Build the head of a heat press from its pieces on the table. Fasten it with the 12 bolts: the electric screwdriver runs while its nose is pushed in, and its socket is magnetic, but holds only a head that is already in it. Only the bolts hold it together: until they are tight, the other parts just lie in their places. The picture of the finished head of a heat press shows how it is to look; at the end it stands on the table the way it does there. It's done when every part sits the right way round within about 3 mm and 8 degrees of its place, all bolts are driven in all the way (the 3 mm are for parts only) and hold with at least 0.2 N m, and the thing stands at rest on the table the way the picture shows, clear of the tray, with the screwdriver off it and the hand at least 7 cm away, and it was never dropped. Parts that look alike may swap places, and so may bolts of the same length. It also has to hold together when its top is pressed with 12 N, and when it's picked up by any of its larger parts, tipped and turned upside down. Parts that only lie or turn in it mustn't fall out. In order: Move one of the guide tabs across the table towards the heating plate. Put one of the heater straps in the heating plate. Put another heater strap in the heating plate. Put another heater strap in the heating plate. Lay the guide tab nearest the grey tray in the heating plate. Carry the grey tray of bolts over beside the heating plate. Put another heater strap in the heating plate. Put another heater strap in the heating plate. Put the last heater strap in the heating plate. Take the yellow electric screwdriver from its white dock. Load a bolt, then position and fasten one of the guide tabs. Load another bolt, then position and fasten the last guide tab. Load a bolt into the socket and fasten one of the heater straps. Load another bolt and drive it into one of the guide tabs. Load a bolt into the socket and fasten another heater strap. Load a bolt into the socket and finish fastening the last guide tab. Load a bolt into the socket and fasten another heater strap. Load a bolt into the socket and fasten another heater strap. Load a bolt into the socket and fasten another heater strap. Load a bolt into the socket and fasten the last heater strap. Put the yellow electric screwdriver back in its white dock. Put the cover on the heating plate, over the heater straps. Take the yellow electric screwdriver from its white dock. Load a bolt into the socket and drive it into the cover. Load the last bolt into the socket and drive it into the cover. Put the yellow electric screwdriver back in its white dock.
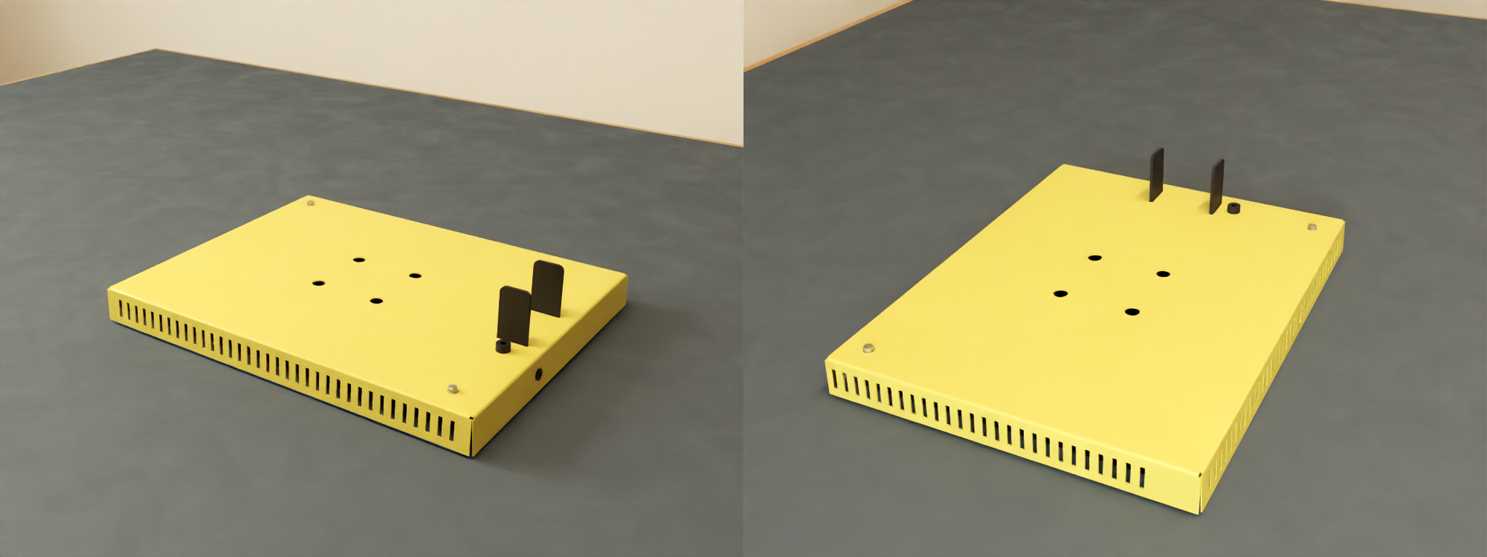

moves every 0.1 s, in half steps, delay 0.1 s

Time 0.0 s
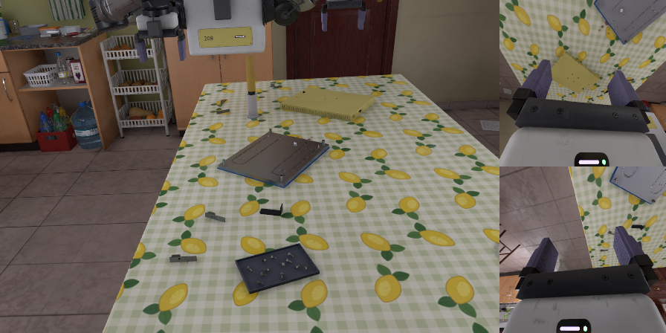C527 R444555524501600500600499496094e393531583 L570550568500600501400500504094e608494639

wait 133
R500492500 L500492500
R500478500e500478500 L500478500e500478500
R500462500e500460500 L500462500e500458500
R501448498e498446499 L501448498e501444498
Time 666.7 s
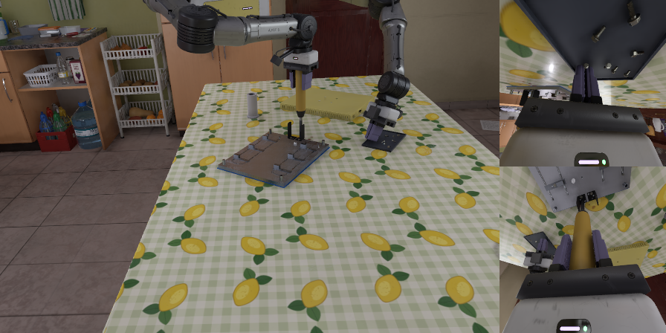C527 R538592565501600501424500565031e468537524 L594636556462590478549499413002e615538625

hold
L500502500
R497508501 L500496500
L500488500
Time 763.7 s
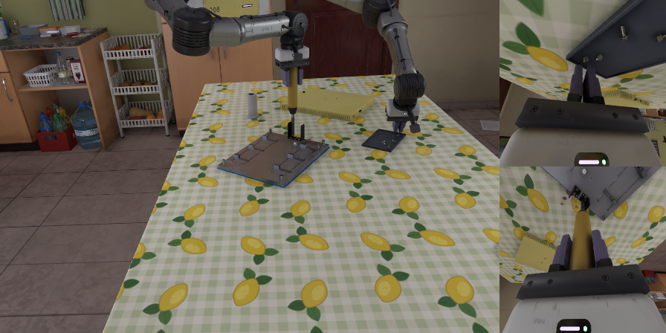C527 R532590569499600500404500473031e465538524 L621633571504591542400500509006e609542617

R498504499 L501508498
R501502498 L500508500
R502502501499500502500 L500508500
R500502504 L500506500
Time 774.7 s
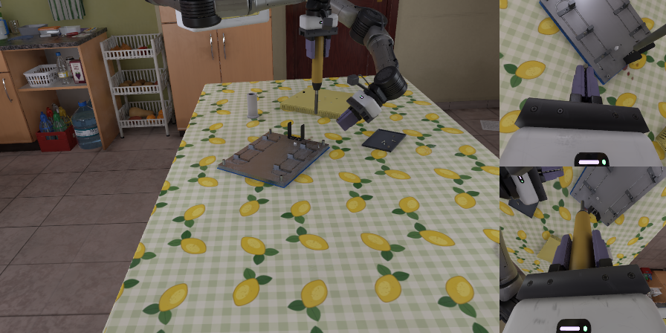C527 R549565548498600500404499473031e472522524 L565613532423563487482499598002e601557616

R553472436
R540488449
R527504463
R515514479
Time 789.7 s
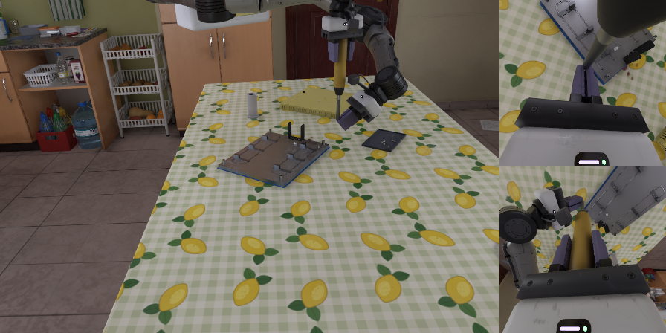C527 R562564531500600501403500474031e480520529 L565612532423562486482499598002e601556616

hold
hold
hold
hold
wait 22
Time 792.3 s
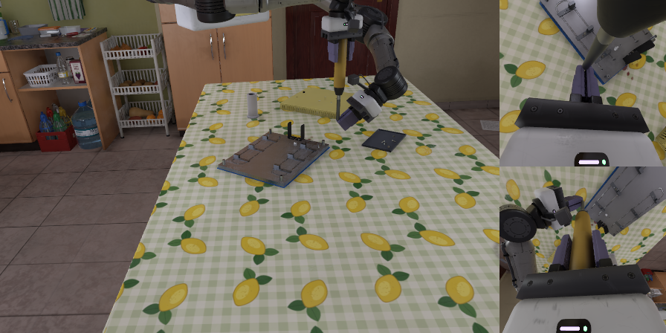C527 R562564531499600501404500473031e480520529 L565612532423562486482499598002e601556616

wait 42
L500502500500500500515
L500502500500500500509
hold
L498500499
hold
R501494498
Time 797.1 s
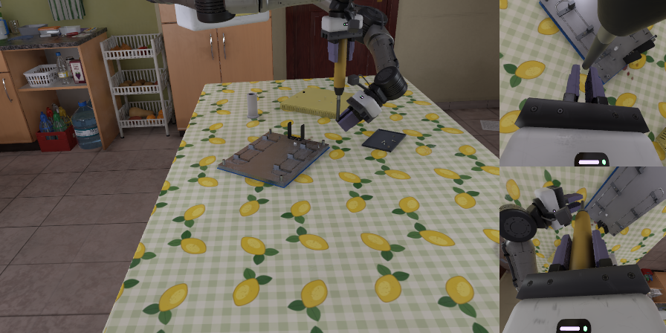C527 R562564531500600501404500473031e480520529 L565613532423562486482499598016e601556616

R501490498 L503498499
R503482499 L509496501
R500476500 L517494503
R495478497 L523494505501498498500
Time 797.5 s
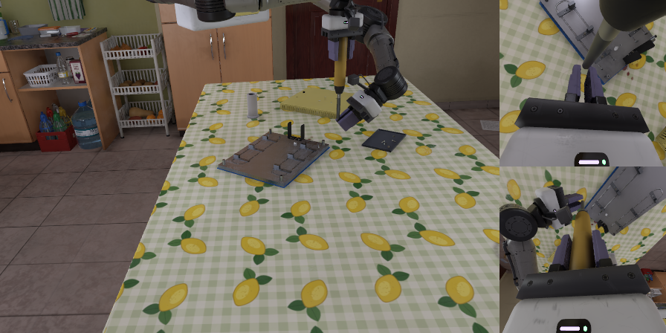C527 R562562531499600501404500473031e481519529 L565612532423562486482499598011e601556616

R488486493 L526496507505498496513
R473502486 L530504516515492490500
R457516479 L537510524525486485500
R439532470 L550518537537476478500
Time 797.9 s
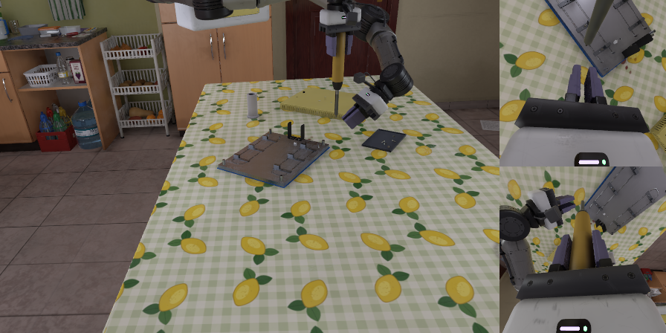C527 R559560530500600501404500473031e478518527 L570612534425565487479495598011e603554617

R426540464 L563524547545468471500e531460519
R417546459 L576528556551460463500
R415548458 L583528560551454458500
R414550460e415522474 L586530563549448455500
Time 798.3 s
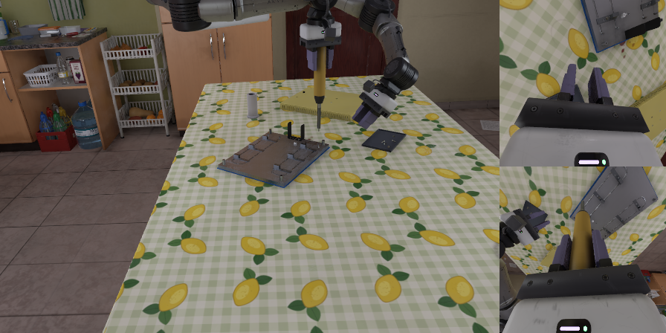C527 R547567524500600501404500473031e463524520 L581616542439579494460476588024e609547621

R414550460 L584530565543446451500
R422546462 L583528564537444450500
R432542466 L581526563533444450500e517468515
R451540473 L574526556525448454500
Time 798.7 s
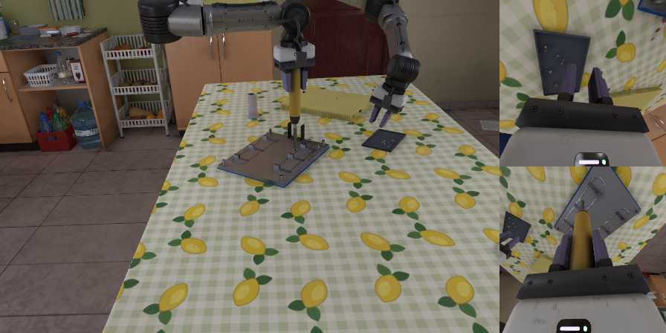C527 R527579514500600501404500473031e446529516 L601623557473596507419473551024e614539626

R467542480 L564524546518456459500
R483536490 L548526533512466468500
R493524496 L533530522506476478500
R499510497 L519526511503486488500
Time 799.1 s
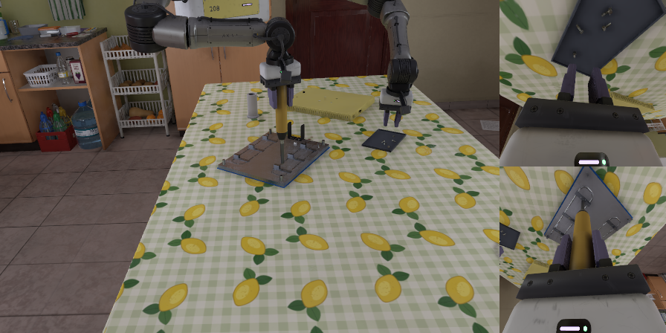C527 R520587510500600501404500473031e438533516 L613627567496599515403493522024e616537628

L509516505
L502506501501500498500
hold
hold
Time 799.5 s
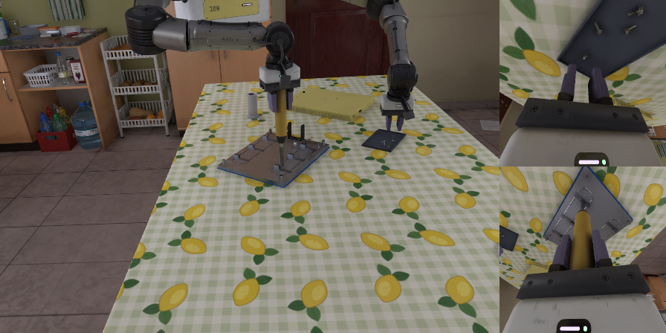C527 R519589510499600501404500473031e438534516 L617632569502598518401500513024e615538628

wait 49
L501502498500500500485
R499498502498500499500 L501506498
R499498502497500501500 L500510500
L500510500
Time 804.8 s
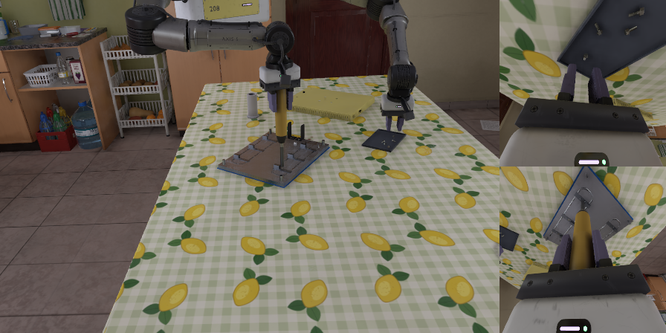C527 R519589510500600501404500473031e438534516 L617632569503598518401500513024e615539627

L500510500
R501500498 L501510498
R500502500 L501510498
R499504502 L501510498
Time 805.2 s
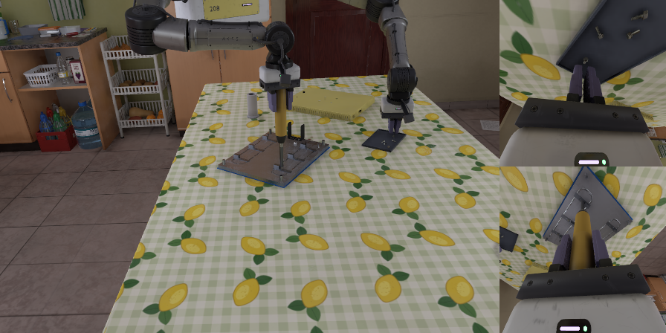C527 R519589510499600500404499473031e438534516 L617634569502598518401500513007e614540627

R499504502 L500508500
R499506502 L500508500
R499508502 L500508500
R500508500 L499506502
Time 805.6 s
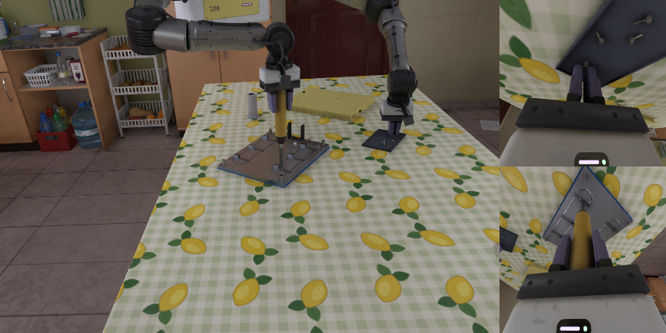C527 R519590511499600500404499473031e438534516 L617636569502598518401500513007e614541626

R500508500 L501504503
R500508504 L501504503
R499508506 L501504503500500500493
R496508507
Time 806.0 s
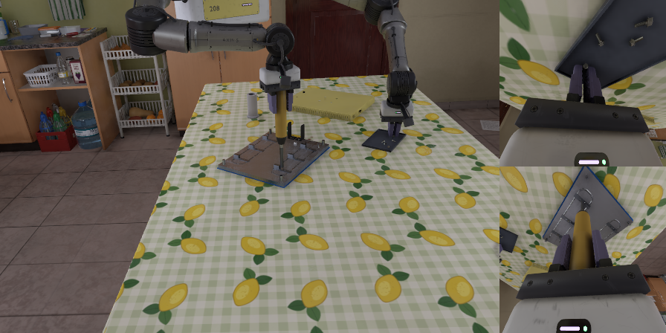C527 R519590510499600499404499473031e438535516 L617637569502598518401500513008e614542626

R495508504
R497508501
R501508498 L501504503
R504508500
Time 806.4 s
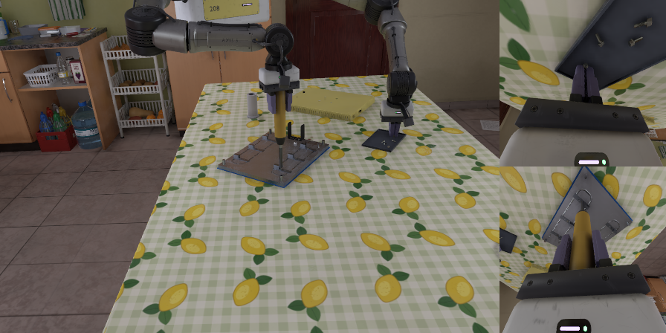C527 R519591511499600499404499473031e438535516 L617637569502598517401500513002e614542626

R504508505
R501508505
R498510503
R497510501
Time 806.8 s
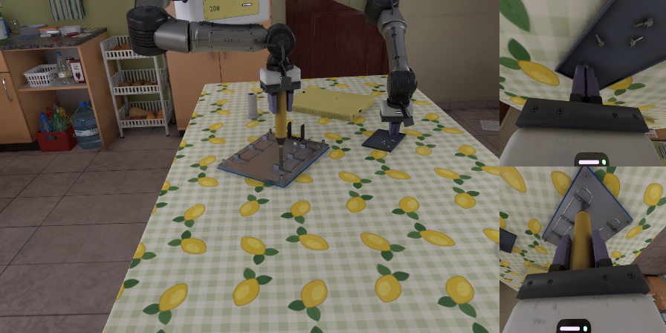C527 R519591511498600500404498473031e439535516 L617637569502598517401500513002e614542626

R498510499
hold
hold
hold
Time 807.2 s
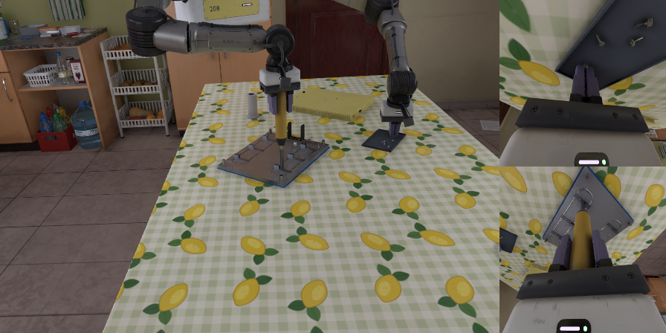C527 R519591511499600500404499473031e438535516 L617637569502598517401500513002e614542626

hold
hold
hold
hold
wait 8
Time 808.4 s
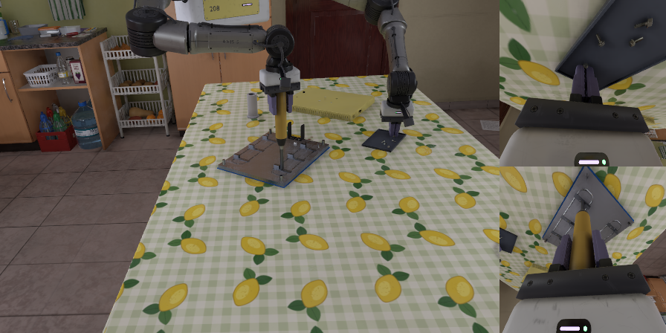C527 R519591511499600500404499473031e438535516 L617637569502598517401500513002e614542626

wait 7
R499506502 L501502503
R499510502 L501496503e500492496
L501488503
L500476500
R499508502 L493474496499504506500
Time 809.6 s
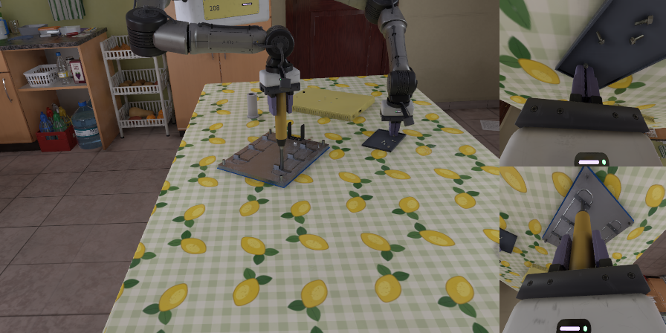C527 R519592511500600500404499473031e438535516 L617636569502598517401500513002e614541626

L481476489498512515500
L464480478494522525500
L448478466492532537500
R499508502 L431476456484542549500
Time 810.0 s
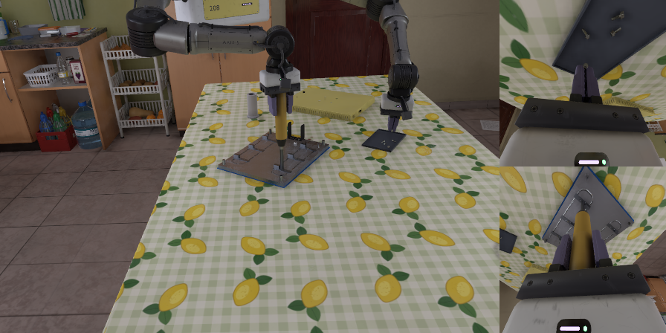C527 R519592511499600500404499473031e439535516 L613631567494599516403491522002e615539627

R499510502 L418472446476548555500
L410468441467552559500e483526482
R498510503 L410466441461552561500
L412464440455550559500
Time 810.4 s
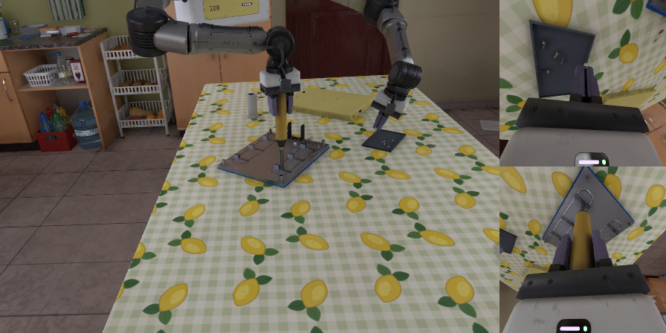C527 R519592511499600500404499473031e439536516 L597625556461592508425464555002e612543624

L414462441450546556500
R499510502 L416462442445540553500
L416462442440534553500e459544471
L426466448443528547500
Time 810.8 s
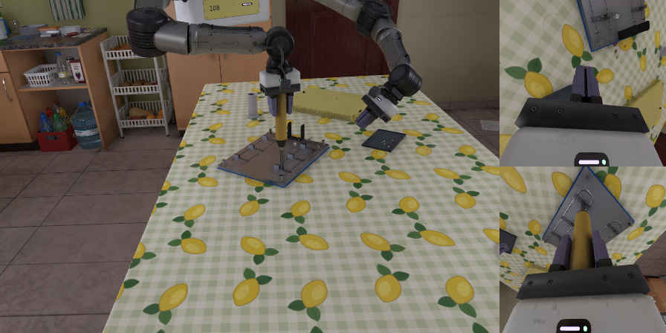C527 R519592511499600500404499473031e439536516 L579617543428570497464467587002e605553619

R497510501 L438470456449520537500
L454478468463512527500
R498510503 L470486480475508518500
L483492490485504510500
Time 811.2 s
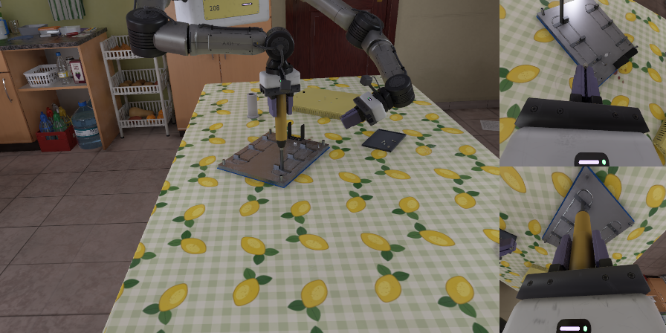C527 R519593510499600500404500473031e438536516 L567611534412546490484491598002e597560614

hold
hold
hold
hold
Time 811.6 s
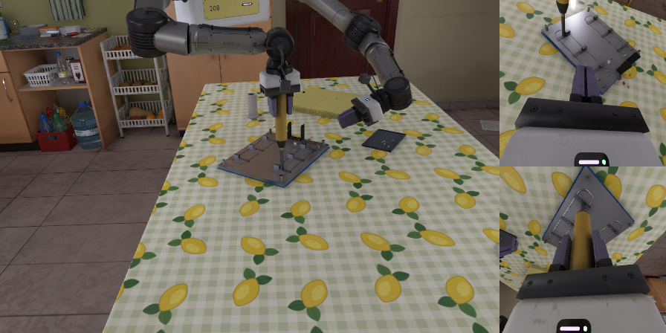C527 R519593511499600500404499473031e438536516 L564610532409540488487500599002e595561613

hold
hold
hold
hold
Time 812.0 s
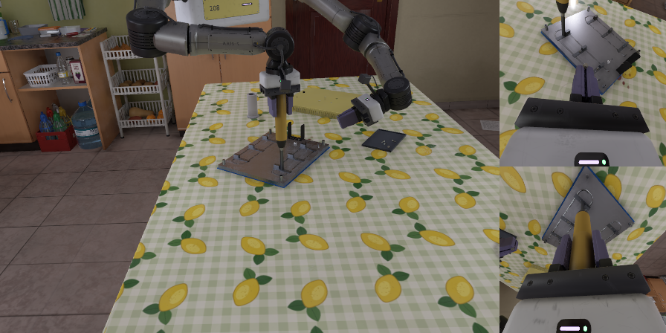C527 R519593511499600500404499473031e438536516 L564610532409540488487499599002e595561613

hold
R499508502500500500500
hold
hold
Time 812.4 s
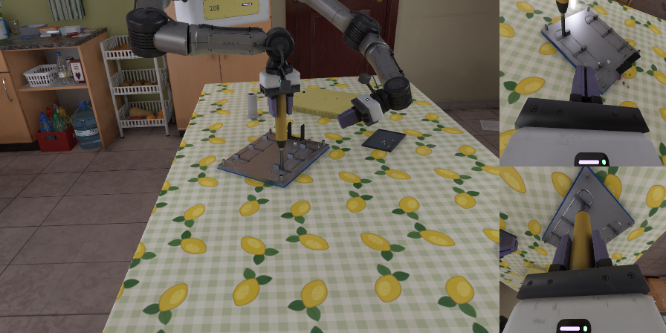C527 R519593511499600500404499473031e438536516 L564610532409540488487499599002e595561613

hold
hold
hold
hold
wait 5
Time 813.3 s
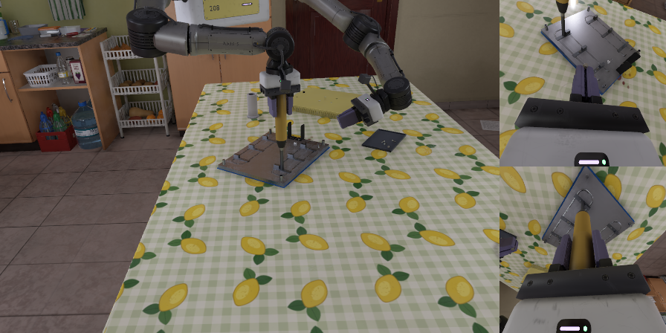C527 R519593511499600500404499473031e439536516 L564610532409540488487499599002e595561613

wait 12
R499502502
R498492503
R499478502 L500500500
R499468502
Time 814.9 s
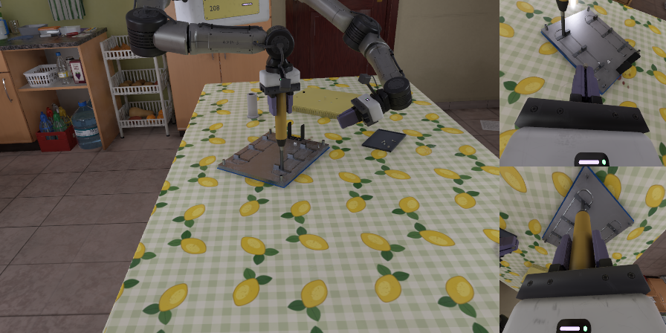C527 R519592511500600499404500473031e438536516 L564610532409540488487499599002e595561613

R504460500e503474495
R512466500
R523470509
R535468516
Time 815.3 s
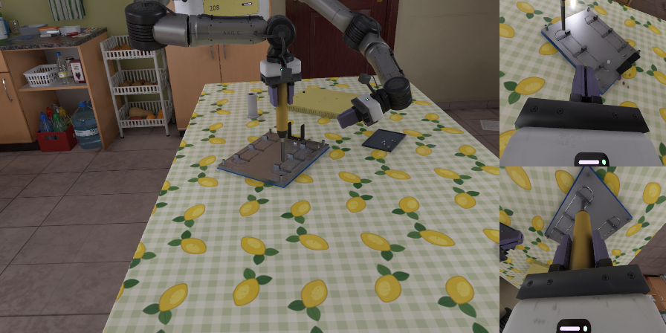C527 R521585511499600500404499473031e439532515 L564610532409540488487499599002e595561613

R552462522
R564452525
R575442531
R577436535
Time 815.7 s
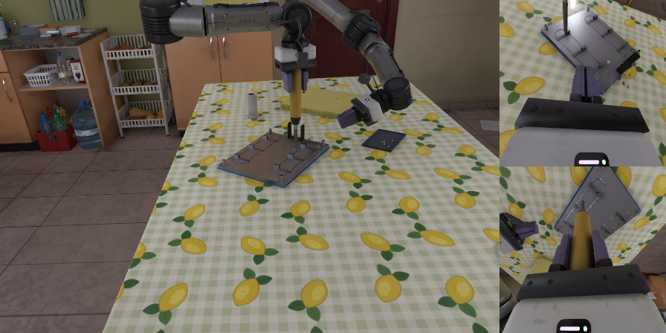C527 R532577516499600500404499473031e448529516 L564610532409540488487499599002e595561613

R577436539
R575436538
R575438538e577460528
R573444537 Le503498499
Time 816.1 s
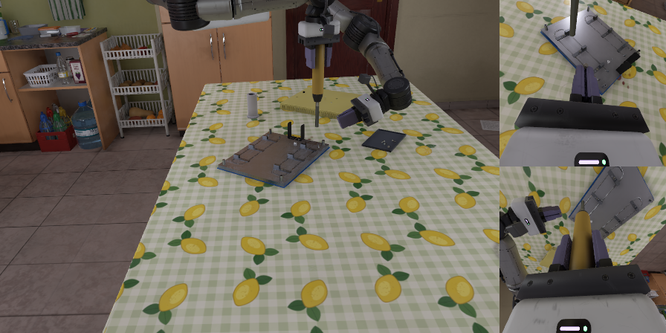C527 R548564524499600500404499473031e464522521 L564610532409540488487499599002e595561613

R565458532
R553474525
R536496515
R522506511
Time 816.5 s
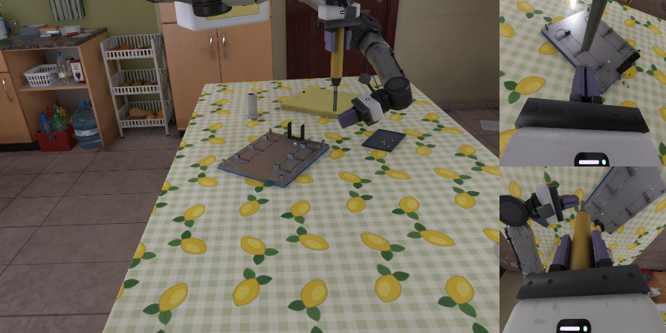C527 R560556531499600500404499473031e478516527 L564610532409540488487499599002e595561613

R510512503
R503508502
R500504500
hold
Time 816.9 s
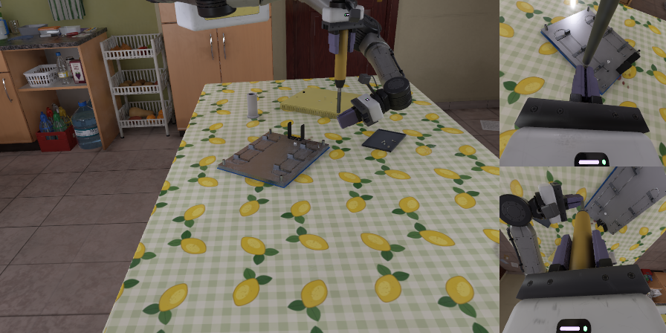C527 R562559531499600500404499473031e481517529 L564610532409540488487499599002e595561613

hold
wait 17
R502502501
R501504503
R499506502
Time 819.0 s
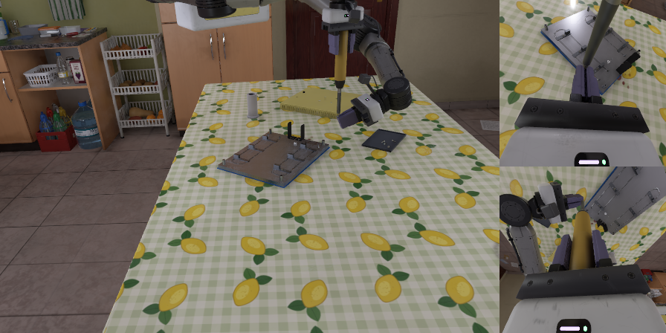C527 R562559532499600500404499473031e481517529 L564610532409540488487499599002e595561613

R500506500
R500504500
R500502500
hold
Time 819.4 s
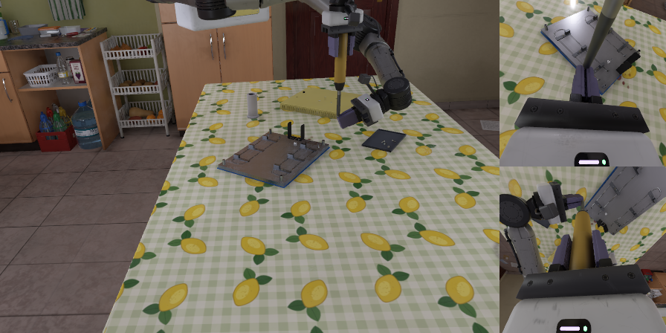C527 R562561532499600500404499473031e481518529 L564610532409540488487499599002e595561613

L500498500
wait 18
R498502499
R495502497
R499502497
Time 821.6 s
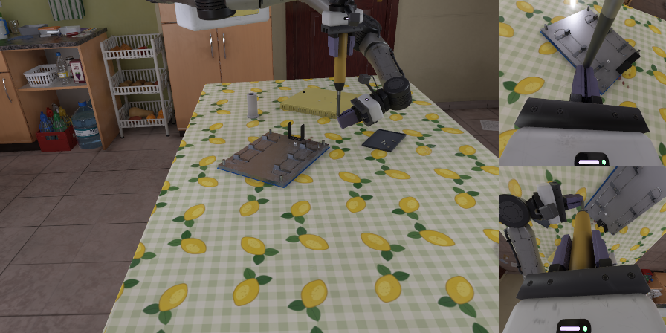C527 R562561532500600500404500473031e481518529 L564610532409540488487499599002e595561613

R510502499
R508502502
R495500504
hold
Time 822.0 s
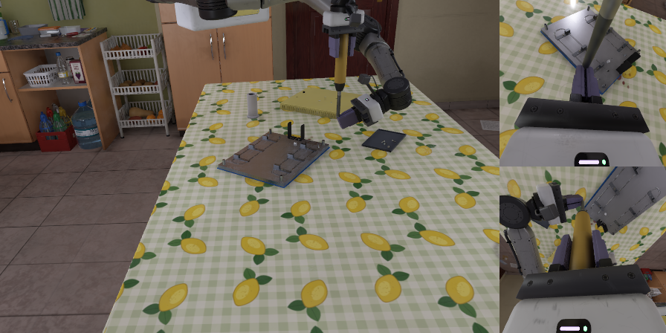C527 R563561532498600500404498473031e482518530 L564610532409540488487499599002e595561613

R498502499
R505502499502508501500
R507502500500518500500
R503502499500524500500
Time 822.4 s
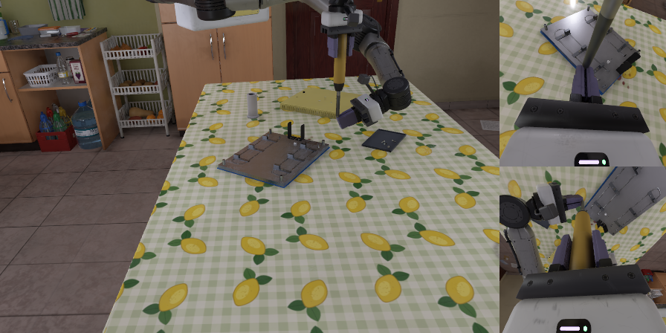C527 R562561532499600500403499475031e481519529 L564610532409540488487499599002e595561613

R500500500500526500500
R500500500501528498500
R501498498501528498500
R501498498500526500500
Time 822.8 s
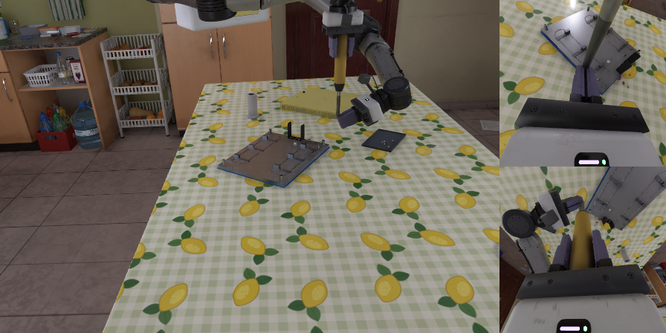C527 R562561532499600500400499493031e481519529 L564610532409540488487499599002e595561613

R502500501500526500500
R502500501500528500500
R502500501500528500500e500496500
R500500500500526500500
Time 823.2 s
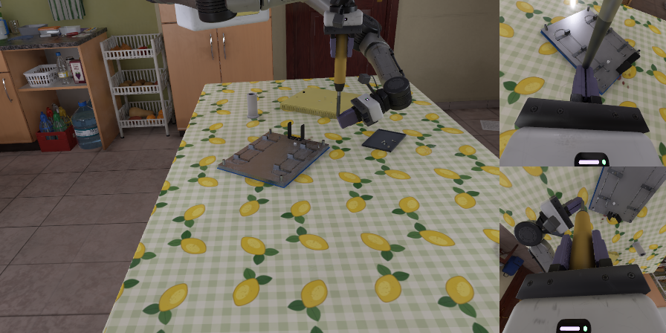C527 R562561532499600500401499513031e481520530 L564610532409540488487499599001e595561613

R500500500500526500500
R503498499500526500500
R503498499500526500500
R503498499501526498500
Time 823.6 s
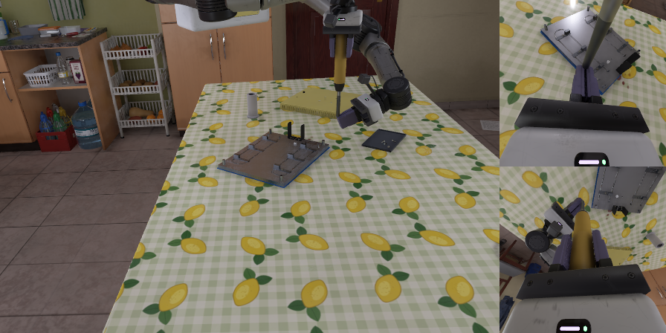C527 R562561532499600500405499532031e481519530 L563610532409540488487499599002e596561613

R501500498501528498500
R500500500501528498500
R500500500500526500500
R500500500500526500500
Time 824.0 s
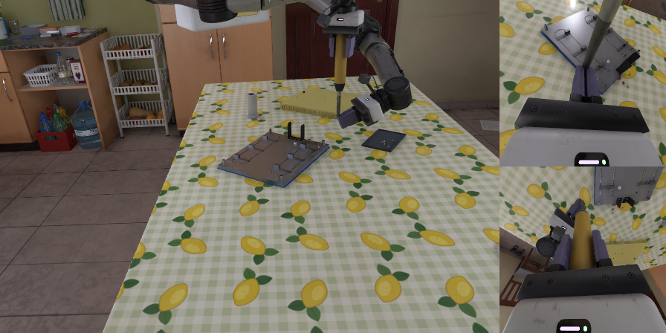C527 R562561532499600500413499550031e482520530 L564610532409540488487499599002e596561613

R500500500500526500500
R500500500500520500500
hold
hold
